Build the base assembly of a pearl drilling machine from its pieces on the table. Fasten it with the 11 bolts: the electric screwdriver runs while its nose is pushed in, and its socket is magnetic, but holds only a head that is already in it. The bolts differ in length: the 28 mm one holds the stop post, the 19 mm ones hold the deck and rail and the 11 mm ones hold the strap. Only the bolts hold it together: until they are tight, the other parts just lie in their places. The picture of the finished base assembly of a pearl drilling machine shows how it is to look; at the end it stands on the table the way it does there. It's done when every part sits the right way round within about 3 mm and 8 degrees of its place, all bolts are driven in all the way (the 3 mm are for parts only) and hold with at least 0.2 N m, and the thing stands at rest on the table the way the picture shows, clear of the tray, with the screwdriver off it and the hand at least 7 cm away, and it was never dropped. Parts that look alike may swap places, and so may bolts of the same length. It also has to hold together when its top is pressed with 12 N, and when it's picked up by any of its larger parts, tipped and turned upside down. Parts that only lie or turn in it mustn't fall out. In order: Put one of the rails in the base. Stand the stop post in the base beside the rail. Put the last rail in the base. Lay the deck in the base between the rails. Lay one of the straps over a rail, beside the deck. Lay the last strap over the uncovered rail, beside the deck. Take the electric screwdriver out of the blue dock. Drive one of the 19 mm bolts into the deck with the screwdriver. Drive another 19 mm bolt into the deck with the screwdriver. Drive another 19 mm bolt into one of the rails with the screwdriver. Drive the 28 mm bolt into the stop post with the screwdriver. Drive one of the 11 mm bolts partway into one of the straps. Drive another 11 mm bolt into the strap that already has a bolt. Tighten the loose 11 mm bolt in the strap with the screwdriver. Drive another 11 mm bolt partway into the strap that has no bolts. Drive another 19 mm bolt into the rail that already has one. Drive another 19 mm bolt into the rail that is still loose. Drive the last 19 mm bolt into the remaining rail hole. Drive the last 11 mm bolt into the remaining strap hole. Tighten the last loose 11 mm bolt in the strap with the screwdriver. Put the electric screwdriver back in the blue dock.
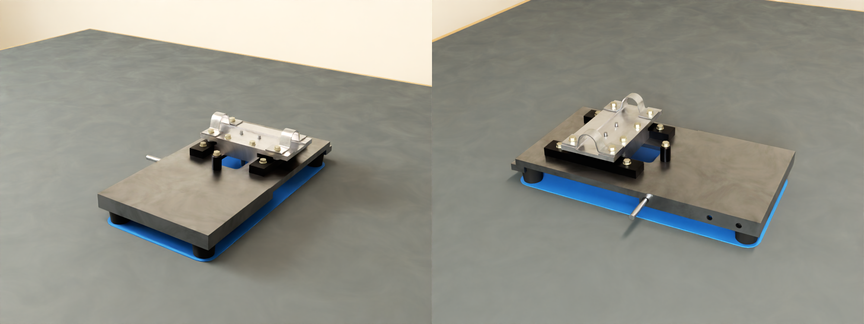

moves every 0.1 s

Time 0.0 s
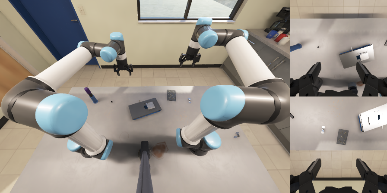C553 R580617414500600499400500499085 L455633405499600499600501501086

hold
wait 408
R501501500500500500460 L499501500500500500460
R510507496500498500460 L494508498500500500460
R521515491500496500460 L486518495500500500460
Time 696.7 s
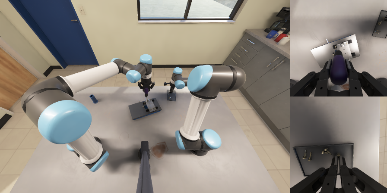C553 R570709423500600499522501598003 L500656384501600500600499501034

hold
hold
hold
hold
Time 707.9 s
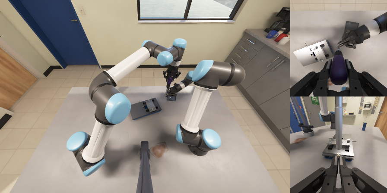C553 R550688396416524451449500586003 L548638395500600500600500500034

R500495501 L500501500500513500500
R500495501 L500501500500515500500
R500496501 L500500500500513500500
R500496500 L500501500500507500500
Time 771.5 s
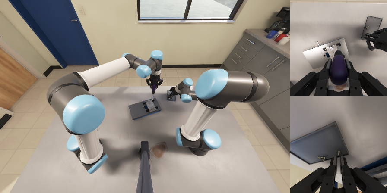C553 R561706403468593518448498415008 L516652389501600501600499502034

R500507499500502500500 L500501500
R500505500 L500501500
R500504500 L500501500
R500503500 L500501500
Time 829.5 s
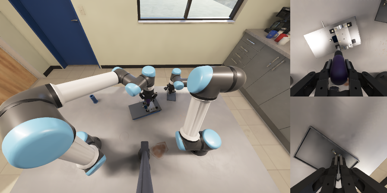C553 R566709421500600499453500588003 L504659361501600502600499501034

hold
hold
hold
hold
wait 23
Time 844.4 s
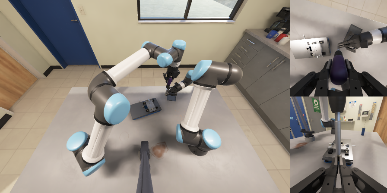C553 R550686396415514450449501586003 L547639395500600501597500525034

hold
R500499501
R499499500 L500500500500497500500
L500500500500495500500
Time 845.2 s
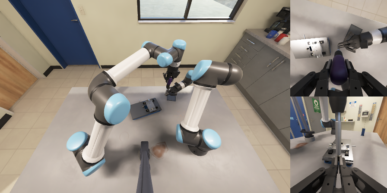C553 R549685396415514450449501586003 L547639395500600501597500524034

R502499500 L500500500500502500500
R501499501 L500500500500496500500
R500499502 L499500500500493501500
L499500500500492501500
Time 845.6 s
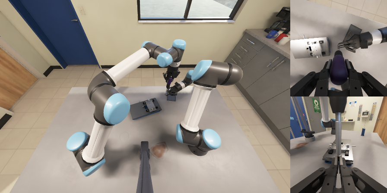C553 R550685396415514450449501586003 L547639395500600501596499527034

R499499500 L500501500499498501500
L500501500499505501500
R500498500 L500501499500511500500
L500501499500513500500
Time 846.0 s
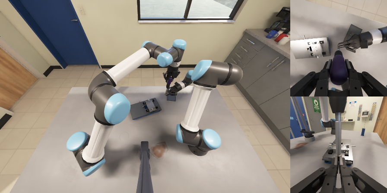C553 R549685396415514450449501586003 L547639395500600501597500522034

R500497500 L500501500500504500500
L500500500499492500500
L500499500499487500500
L500501500500488500500
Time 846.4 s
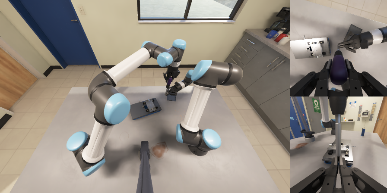C553 R549684396415514450449501586003 L547639395500600501596500528034

L500501500500497500500
R500500500 L500500500500506500500
L500500500500506500500
hold
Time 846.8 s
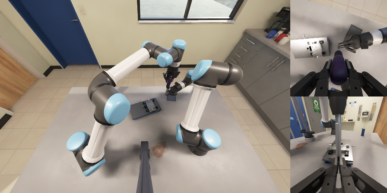C553 R549685396415514450449501586003 L547639395500600501597500526034

hold
hold
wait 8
R500500500500500500514
R500500500500500500512
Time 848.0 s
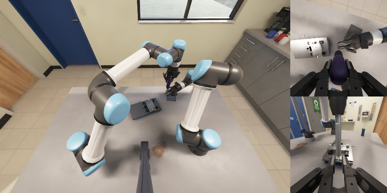C553 R549685396415514450449501586021 L547639395500600501597500526034

hold
hold
hold
hold
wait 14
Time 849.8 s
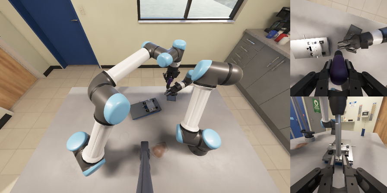C553 R549685396415514450449501586018 L547639395500600501597500526034

hold
hold
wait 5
R504501502504500496500
R510502506512499490500
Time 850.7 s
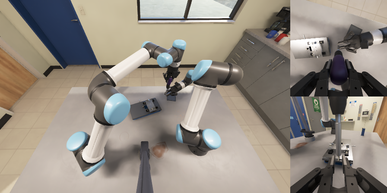C553 R550685396415516450449500586018 L547639395500600501597500526034

R516503509519497485500
R519504512523496481500
R518506514525495478491 L495500494500502500500
R515508515525494477500 L487501485500504500500
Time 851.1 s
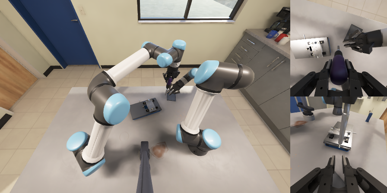C553 R558687401427553456442487581013 L546640394500600501597500525034

R511512516525492477500 L479502475500506500500
R508516518524491476500 L473504468500508500500
R506517520523491475500 L469504464500509500500
R506517521523490474500 L468504464500510500500
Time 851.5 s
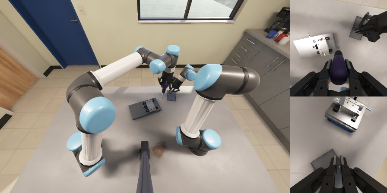C553 R562694409456586473427484566008 L535642381501600501599499513034

R506517520522489474500 L471508466500509500500
R506517519520489474500 L474514470500508500500
R504517516516491478500 L482518479500505501500
R502519510511494485500 L492519490
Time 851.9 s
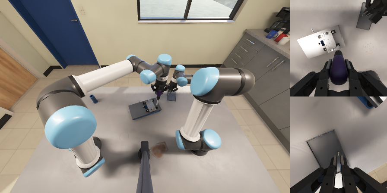C553 R564701417492599494414496550008 L525648369501600502600499502034

R501516505506497491500 L498515498
R501509501
hold
R500501500 L500499500
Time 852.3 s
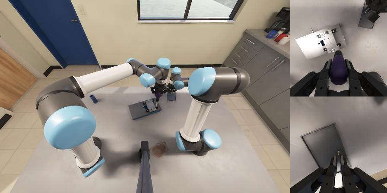C553 R565705418499600499412500548008 L524652368501600501600499502034

hold
L500499500
hold
hold
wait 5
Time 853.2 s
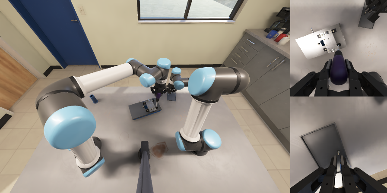C553 R565705418500600500412500548008 L524652368500600501600499502034

hold
hold
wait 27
R500503500 L500500500
R500506500
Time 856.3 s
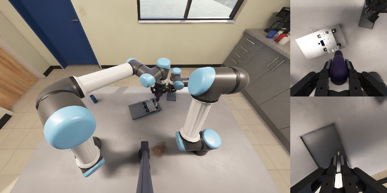C553 R565706418500600499412500548008 L524652368500600501600499502034

R501507500500501500500 L501501500
R501505500 L501501500
R500503499 L500501500
R499502499 L500501500
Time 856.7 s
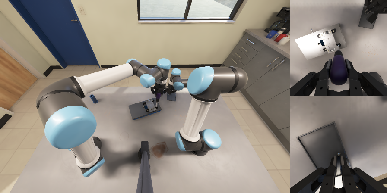C553 R565708418500600500413500549008 L524653368500600501600499502034

R500502500 L500501500
R500502500 L500501500
R500502500 L500501500
hold
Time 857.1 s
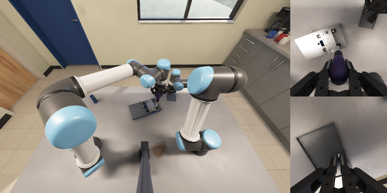C553 R565709418500600500413500549008 L524653368501600501600499502034

L500501500
hold
L500501499
hold
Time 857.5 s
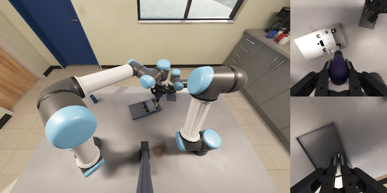C553 R565709418500600500413500549008 L524654368501600501600499502034

L500501500
L500501500
hold
hold
hold
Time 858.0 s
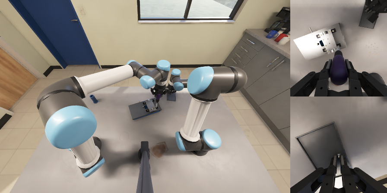C553 R565709418500600500413500549008 L524655368501600502600499502034

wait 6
L500500500
R500500500 L500502500
L500504500
L500506500
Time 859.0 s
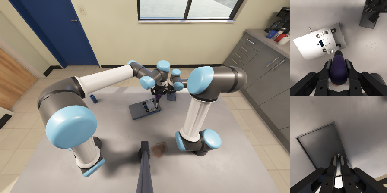C553 R565709418500600500413500549008 L524656368501600501600499502034

L500506500
L500505500
R500500500500500500495 L500505500
R500500500500500500492 L500506500
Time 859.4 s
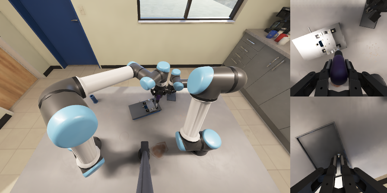C553 R565709418500600500413500549005 L524657368500600501600500502034

R500497500
R500500500 L499505500
hold
hold
